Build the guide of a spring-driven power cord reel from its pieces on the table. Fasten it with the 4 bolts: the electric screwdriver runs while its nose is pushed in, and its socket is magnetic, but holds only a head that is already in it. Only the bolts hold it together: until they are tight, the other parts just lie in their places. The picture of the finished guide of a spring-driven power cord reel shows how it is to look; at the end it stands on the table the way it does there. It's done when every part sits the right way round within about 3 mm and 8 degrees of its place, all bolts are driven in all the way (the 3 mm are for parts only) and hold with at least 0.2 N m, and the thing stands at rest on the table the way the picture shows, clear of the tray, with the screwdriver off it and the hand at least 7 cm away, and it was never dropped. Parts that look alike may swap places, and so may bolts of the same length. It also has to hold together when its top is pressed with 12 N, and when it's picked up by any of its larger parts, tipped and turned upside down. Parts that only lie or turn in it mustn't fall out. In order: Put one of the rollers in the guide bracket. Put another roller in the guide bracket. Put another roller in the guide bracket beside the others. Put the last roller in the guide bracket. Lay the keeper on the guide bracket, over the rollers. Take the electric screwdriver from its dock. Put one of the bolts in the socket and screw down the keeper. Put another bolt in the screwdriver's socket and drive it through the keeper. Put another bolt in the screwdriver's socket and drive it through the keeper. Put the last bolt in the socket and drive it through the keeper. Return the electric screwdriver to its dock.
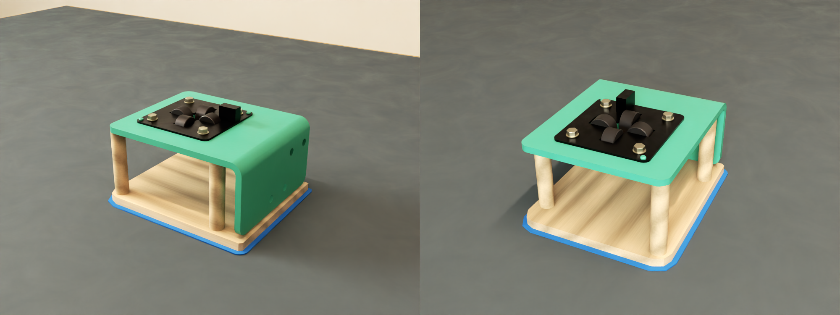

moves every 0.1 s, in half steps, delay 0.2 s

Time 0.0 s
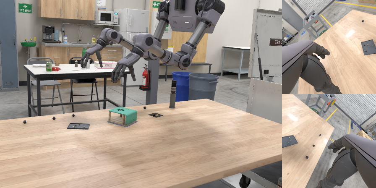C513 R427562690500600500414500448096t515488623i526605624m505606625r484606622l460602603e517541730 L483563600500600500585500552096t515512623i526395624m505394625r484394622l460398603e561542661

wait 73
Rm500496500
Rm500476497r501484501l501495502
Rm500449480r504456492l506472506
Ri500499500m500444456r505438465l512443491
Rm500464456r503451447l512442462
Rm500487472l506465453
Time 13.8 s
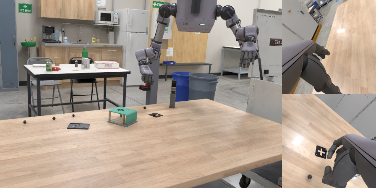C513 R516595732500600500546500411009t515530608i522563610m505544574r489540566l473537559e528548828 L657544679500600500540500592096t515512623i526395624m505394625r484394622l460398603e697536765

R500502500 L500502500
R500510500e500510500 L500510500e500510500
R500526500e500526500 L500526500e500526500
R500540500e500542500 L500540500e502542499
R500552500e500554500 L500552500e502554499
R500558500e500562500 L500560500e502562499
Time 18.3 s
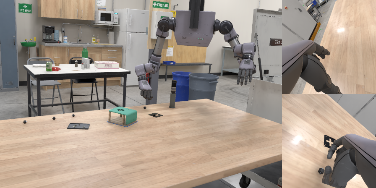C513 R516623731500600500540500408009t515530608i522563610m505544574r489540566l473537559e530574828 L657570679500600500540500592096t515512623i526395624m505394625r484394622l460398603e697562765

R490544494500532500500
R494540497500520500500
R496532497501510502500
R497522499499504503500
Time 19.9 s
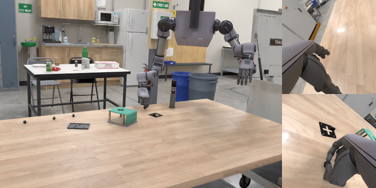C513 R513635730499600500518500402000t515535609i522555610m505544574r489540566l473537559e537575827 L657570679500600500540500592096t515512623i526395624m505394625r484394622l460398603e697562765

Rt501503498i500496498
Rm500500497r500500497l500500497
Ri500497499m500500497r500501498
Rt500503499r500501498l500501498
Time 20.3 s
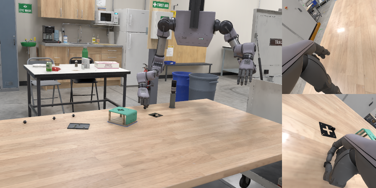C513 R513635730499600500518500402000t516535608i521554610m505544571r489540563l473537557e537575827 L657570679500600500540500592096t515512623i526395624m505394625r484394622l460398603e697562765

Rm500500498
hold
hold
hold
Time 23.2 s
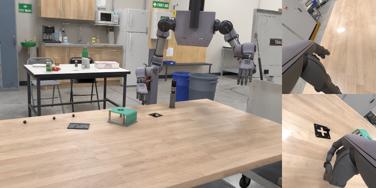C513 R507625729497600507516507402000t515535608i521554610m505544568r488541561l473538555e528575824 L657570679500600500540500592096t515512623i526395624m505394625r484394622l460398603e697562765

R433440488523506508500
R445450491519504506500
R462466493514504504500
R478482496508502502500
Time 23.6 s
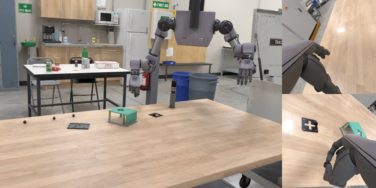C513 R493612728493597522512523403000t515535608i521554610m505544568r488541561l473538555e515572815 L657570679500600500540500592096t515512623i526395624m505394625r484394622l460398603e697562765

R492492498505500502500
hold
hold
hold
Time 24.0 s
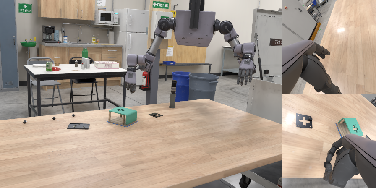C513 R489608727492596528510529405000t515535608i521554610m505544568r488541561l473538555e513572811 L657570679500600500540500592096t515512623i526395624m505394625r484394622l460398603e697562765

hold
B500498502
B500491509
R498500501 B500481520
B500471531
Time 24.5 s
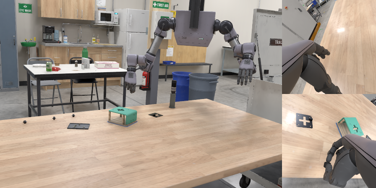C513 R489608727492596528511529405000t515535608i521554610m505544568r488541561l473538555e511572811 L657570679500600500539500592096t515512623i526395624m505394625r484394622l460398603e696562766

B500462541
B501454550
B501447557
B502440564
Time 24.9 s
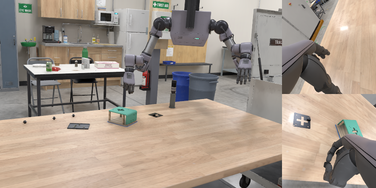C513 R484608719489596527520529406000t515535608i521554610m505544568r488541561l473538555e497572804 L656570688500600500530500595096t515512623i526395624m505394625r484394622l460398603e685562780

B502436568
B503433572
B503430575
B504430576
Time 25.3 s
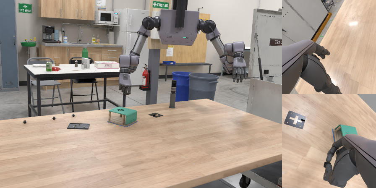C513 R478608703484596524538529412000t515535608i521554610m505544568r488541561l473538555e473572787 L652570706500600500511500599096t515512623i526395624m505394625r484394622l460398603e662562803

B503432573
R504500498499500498500 B503433572
B502438566
B502443561
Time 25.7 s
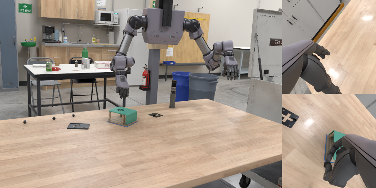C513 R474608683479596520556529423000t515535608i521554610m505544568r488541561l473538555e451572764 L644570724500600500489500599096t515512623i526395624m505394625r484394622l460398603e633562821

R504500500 B502449556
B501457548
B500465538
B500473529
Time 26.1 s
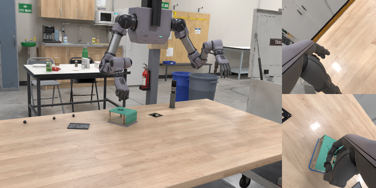C513 R475608666476596516569529434000t515535608i521554610m505544568r488541561l473538555e438572744 L634571737500600500471500596096t515512623i526395624m505394625r484394622l460398603e608562830

B500484517
B500493507
hold
hold
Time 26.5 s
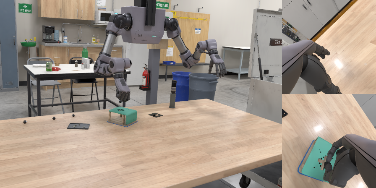C513 R476608659475596514574529439000t515535608i521554610m505544568r488541561l473538555e434572736 L630571742500600500464500593096t515512623i526395624m505394625r484394622l460398603e599562832

hold
hold
hold
hold
hold
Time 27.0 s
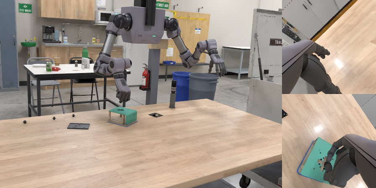C513 R476608660475596514574528439000t515535608i521554610m505544568r488541561l473538555e434572736 L630570742500600500464500593096t515512623i526395624m505394625r484394622l460398603e599562832

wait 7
R504510500
R510526502
R514534501500502500500
R514534501
R509524500
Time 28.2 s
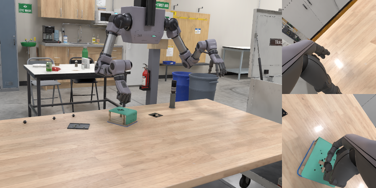C513 R478612660475596514574529439000t515535608i521554610m505544568r488541561l473538555e438573738 L630570742500600500464500593096t515512623i526395624m505394625r484394622l460398603e599562832

hold
hold
hold
hold
